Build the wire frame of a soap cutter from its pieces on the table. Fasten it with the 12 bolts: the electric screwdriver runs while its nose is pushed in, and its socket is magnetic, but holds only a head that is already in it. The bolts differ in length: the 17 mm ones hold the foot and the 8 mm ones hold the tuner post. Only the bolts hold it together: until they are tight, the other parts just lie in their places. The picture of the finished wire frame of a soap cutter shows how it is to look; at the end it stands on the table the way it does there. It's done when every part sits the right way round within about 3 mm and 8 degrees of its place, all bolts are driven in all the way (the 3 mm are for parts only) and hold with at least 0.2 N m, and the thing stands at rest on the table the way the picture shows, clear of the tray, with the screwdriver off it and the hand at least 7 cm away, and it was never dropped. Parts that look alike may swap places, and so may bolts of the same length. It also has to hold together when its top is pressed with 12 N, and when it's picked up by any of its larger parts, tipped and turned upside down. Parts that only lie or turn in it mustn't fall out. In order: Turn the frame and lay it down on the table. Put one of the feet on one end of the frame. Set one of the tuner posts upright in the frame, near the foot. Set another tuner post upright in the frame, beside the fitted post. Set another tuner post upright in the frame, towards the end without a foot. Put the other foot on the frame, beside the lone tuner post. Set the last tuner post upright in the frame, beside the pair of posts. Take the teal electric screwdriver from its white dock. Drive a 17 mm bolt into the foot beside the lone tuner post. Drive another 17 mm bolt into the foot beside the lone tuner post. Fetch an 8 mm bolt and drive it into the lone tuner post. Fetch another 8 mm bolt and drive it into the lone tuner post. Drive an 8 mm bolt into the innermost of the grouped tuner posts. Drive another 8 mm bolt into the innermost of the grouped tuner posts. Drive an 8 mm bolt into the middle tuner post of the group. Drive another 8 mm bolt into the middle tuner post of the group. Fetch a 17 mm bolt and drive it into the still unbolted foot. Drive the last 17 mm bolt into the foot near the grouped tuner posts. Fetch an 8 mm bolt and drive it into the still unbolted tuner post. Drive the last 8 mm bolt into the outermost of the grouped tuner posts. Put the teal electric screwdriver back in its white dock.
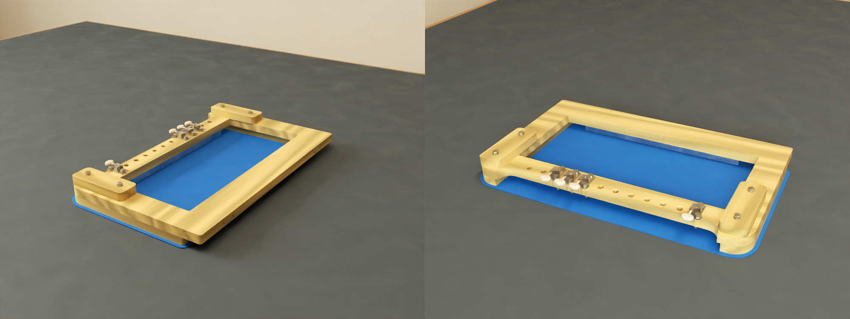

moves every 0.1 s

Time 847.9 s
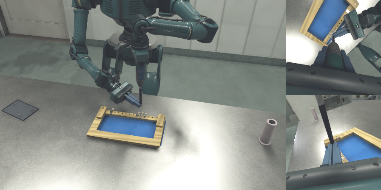C537 R498688480580528447445500417001e413672572 L497649478500600501480499598036e564613507

hold
hold
hold
Le495517501
hold
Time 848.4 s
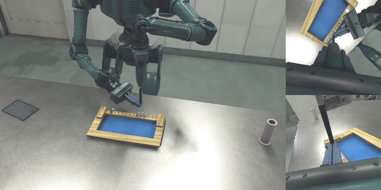C537 R498688480580528447445500417001e413672572 L497649478500600501481499598036e563615507

hold
L500499500
hold
hold
hold
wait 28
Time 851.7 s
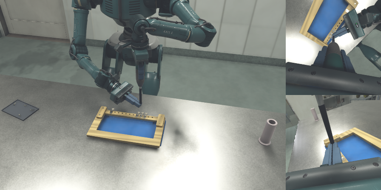C537 R498688480580528447445500417001e413672572 L497649478500600501481499598036e562617507

R500499500500500500515
R500500500500500500508
hold
hold
hold
hold
